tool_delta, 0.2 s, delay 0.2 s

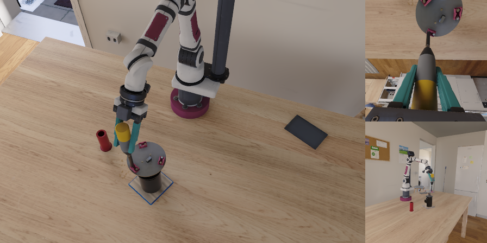R -167 773 468, -23 87 -44, 89 0 -45, 37. Camera 1118, 0 82 58, 100 1 0

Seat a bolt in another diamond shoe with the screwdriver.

R501500501500500500490
